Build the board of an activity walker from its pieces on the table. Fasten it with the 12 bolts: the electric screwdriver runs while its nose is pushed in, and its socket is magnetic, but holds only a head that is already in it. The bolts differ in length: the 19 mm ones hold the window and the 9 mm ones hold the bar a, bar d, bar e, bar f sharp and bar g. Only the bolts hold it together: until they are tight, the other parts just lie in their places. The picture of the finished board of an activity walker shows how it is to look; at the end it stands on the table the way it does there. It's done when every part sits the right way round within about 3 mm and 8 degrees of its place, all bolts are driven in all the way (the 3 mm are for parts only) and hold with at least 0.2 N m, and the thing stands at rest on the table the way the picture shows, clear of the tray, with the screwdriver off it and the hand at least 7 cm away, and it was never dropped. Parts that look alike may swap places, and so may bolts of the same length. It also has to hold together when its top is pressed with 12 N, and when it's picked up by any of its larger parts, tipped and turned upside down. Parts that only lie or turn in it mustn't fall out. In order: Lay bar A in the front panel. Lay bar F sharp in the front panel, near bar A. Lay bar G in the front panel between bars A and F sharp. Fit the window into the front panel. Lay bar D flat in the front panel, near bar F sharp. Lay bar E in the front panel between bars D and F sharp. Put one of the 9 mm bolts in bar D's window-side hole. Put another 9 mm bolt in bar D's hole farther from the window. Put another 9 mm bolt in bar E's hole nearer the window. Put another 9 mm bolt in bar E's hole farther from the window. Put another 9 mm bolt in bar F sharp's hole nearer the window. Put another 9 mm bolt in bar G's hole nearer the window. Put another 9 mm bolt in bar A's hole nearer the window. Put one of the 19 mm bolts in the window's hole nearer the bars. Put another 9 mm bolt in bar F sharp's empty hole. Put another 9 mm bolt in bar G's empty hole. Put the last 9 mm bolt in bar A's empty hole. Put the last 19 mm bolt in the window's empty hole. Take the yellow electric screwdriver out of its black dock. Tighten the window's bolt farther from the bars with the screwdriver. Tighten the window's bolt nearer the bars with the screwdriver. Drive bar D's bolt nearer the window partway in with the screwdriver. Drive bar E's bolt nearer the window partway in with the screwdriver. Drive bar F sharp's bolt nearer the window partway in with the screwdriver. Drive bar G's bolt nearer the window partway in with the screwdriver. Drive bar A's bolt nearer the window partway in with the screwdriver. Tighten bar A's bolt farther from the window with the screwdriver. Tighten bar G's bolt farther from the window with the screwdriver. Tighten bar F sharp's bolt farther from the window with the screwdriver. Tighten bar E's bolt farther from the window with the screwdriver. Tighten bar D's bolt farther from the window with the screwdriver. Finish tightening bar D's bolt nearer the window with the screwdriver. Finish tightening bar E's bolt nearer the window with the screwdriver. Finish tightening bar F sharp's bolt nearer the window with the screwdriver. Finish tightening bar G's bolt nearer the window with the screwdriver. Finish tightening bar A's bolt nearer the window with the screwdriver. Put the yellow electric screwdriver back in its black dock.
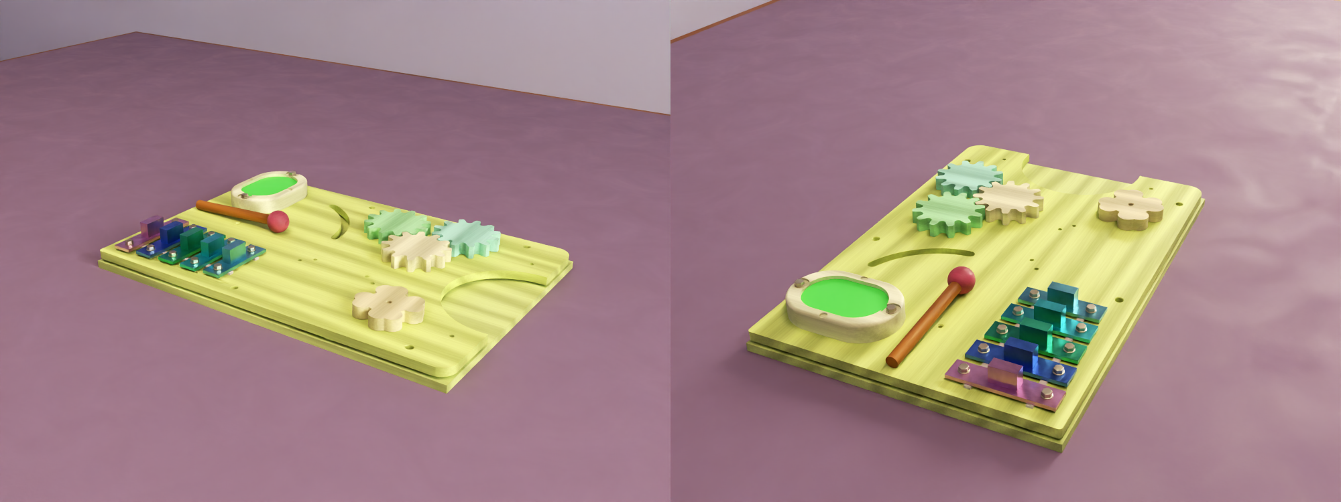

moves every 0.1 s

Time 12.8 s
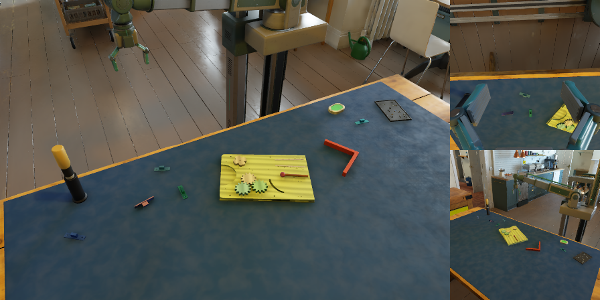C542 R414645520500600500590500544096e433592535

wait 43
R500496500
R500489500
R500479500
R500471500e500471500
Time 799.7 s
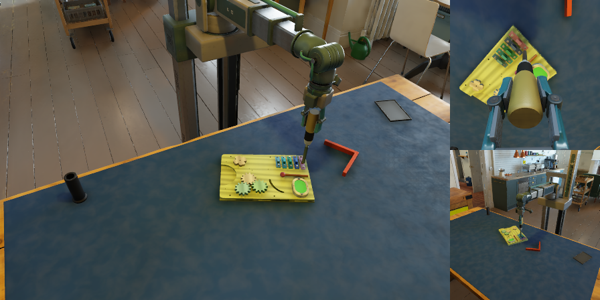C542 R564663458500600500572500431034e553607480

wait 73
R500500501
R501501501
R501502501
R501503501
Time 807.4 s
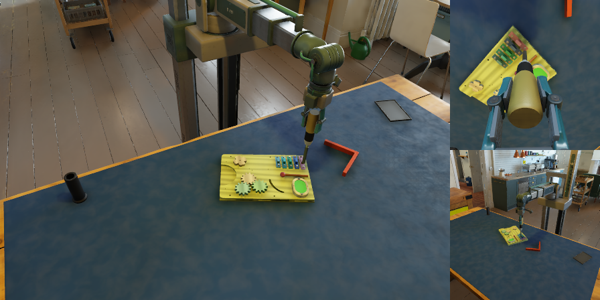C542 R564664458500600500572500431034e553607481

R501503502
R501503503499500499500
R501505503
R500507502
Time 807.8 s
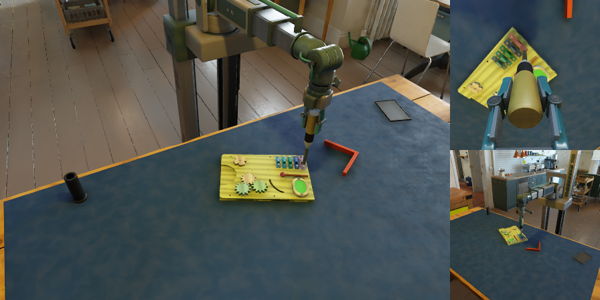C542 R564666459501600499572499431034e553609482

R500507502
R501505501
R501504501
R501503501
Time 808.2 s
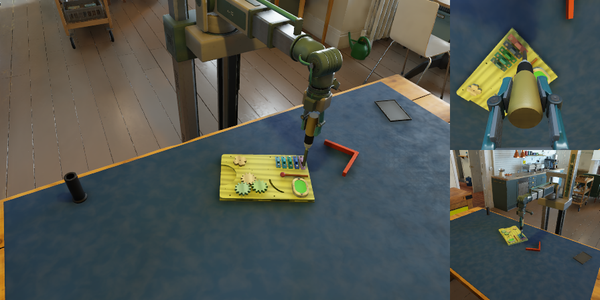C542 R565667459501600499572499431034e553611482

R500504500
R500503500500501500500
R500502500500508500500
R500501500500516500500
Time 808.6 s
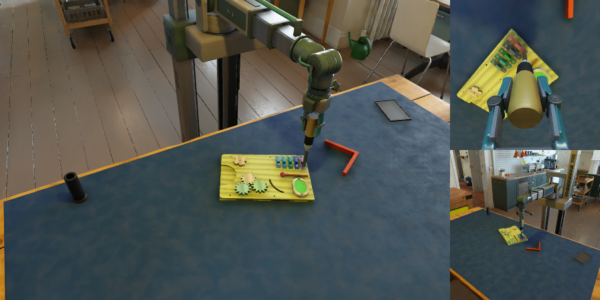C542 R565669459501600499569499427034e553612482

R500501500500522500500
R500501500500525500500
R500501500500525500500
R500501500500525500500
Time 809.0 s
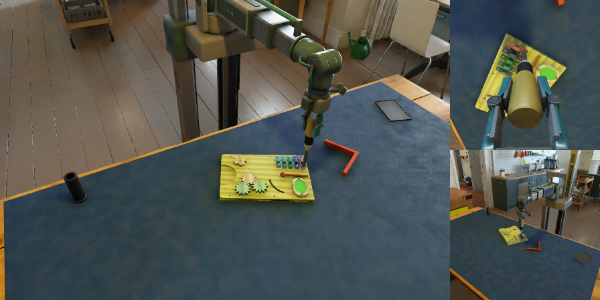C542 R565669460501600499546499411034e553612482

R500501500500525500500
R500501501500525500500
R500501501499525501500
R500501501499525501500
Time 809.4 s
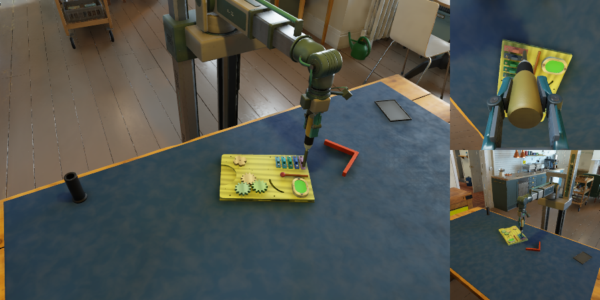C542 R565669460500600499518499402034e554612482

R500501500500525500500
R500501499500524500500
R500501499500517500500
hold
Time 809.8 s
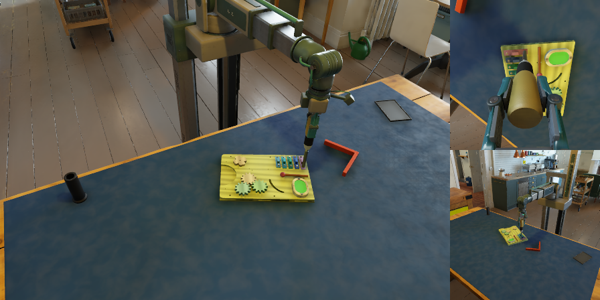C542 R565669460499600499493499400034e554612482

hold
hold
R500499500500500500500
hold
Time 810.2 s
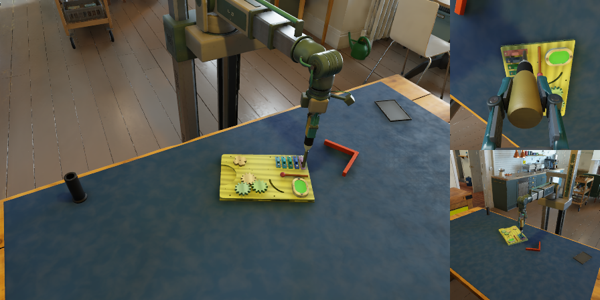C542 R565669460499600499492499400034e554612482

hold
hold
hold
hold
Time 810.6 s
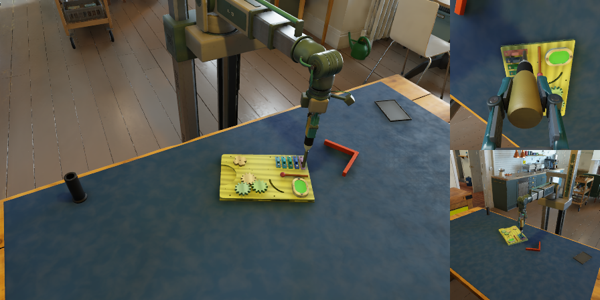C542 R565669460499600499492499400034e554612482

hold
hold
hold
hold
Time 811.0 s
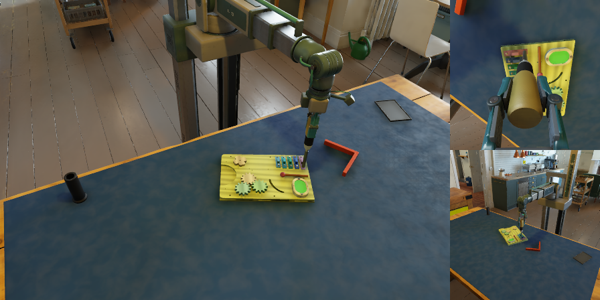C542 R565669460499600499492499400034e554612482

R500500500
R500501500
R500502500
R500503500
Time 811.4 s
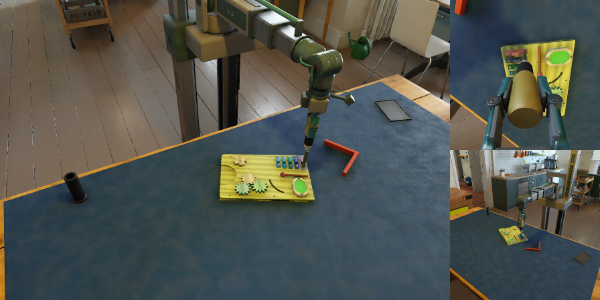C542 R565669460499600499492499400034e554612482

R500504500500494500500
R500505500500486500500
R500504500500481500500
R500504499500479500500
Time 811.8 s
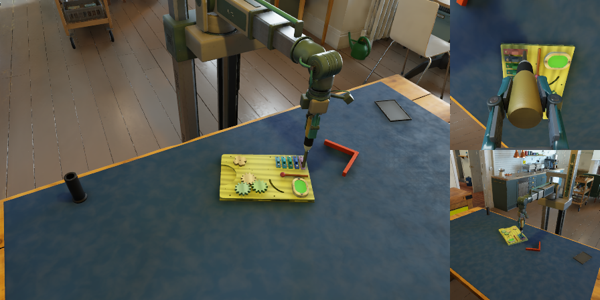C542 R565670460500600498507499400034e554613482

R500503499500479500500
R500503499500478500500
R500503499500478500500
R500504500500478500500
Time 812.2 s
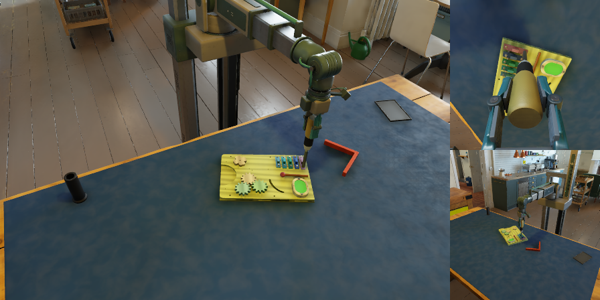C542 R565670460500600499532499405034e554613482

R500504500500479500500
R500503500500478500500
R500503499500478500500
R500503499500478500500
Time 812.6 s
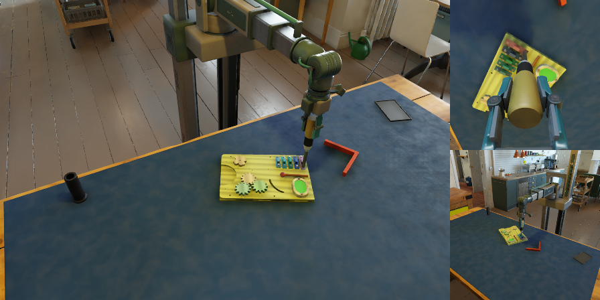C542 R565670460500600498554499416034e554613482

R500503499500479500500
R500502499500479500500
R500500499500485500500
R500497499500491500500
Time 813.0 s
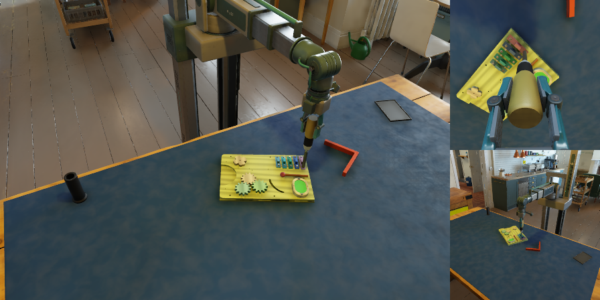C542 R565670459501600499571499430034e553613482

hold
hold
R500499500
hold
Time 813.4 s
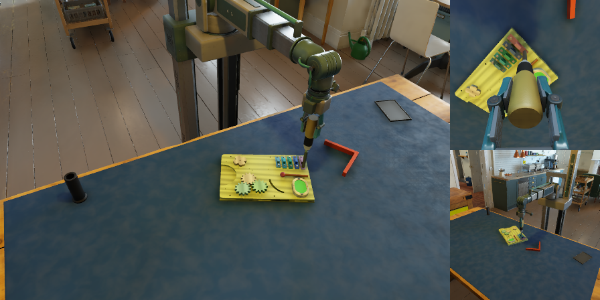C542 R565670459501600499572499431034e553612482

hold
hold
hold
hold
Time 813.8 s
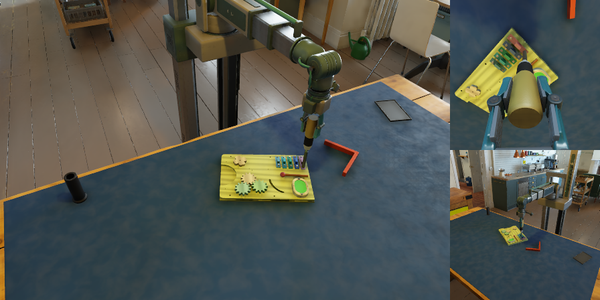C542 R565670459501600499572499431034e553612482

hold
hold
hold
hold
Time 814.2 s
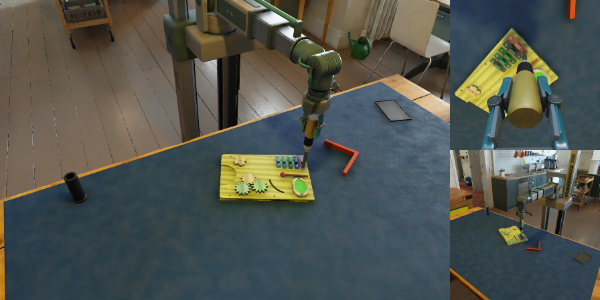C542 R565670459501600499572499431034e553612482

hold
hold
hold
hold
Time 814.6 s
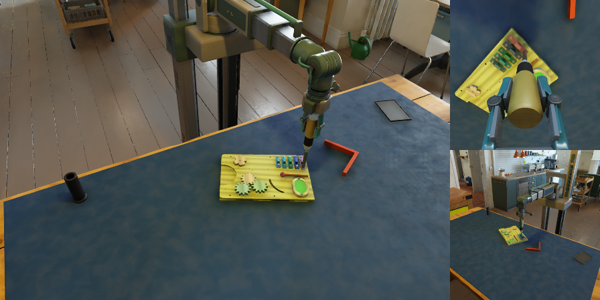C542 R565670459501600499572499431034e553612482

hold
hold
hold
hold
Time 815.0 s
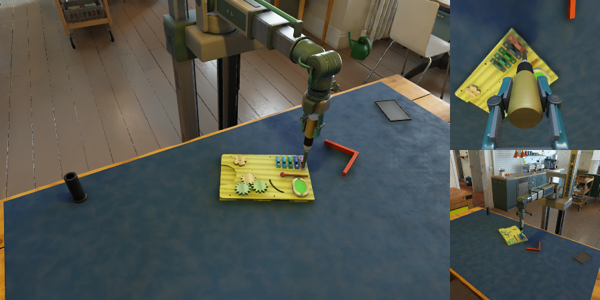C542 R565670459501600499572499431034e553612482

hold
hold
hold
hold
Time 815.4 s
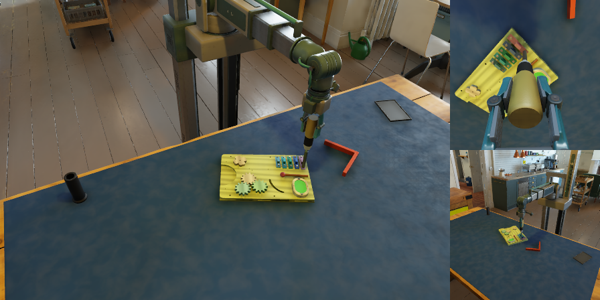C542 R565670459501600499572499431034e553612482

hold
hold
hold
hold
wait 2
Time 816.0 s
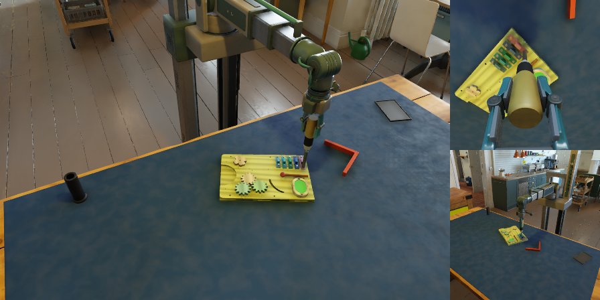C542 R565670459501600499572499431034e553612482

hold
hold
hold
hold
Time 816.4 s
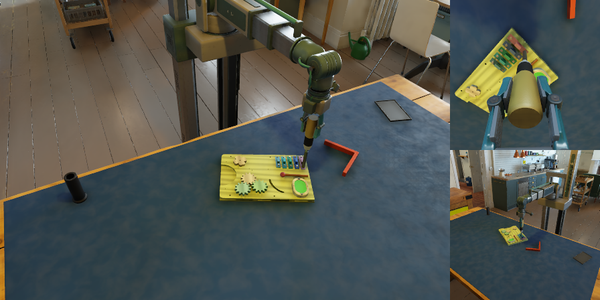C542 R565670459501600499572499431034e553612482

hold
hold
hold
hold
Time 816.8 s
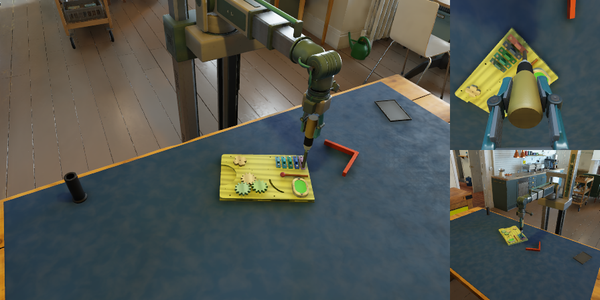C542 R565670459501600499572499431034e553612482

hold
hold
hold
hold
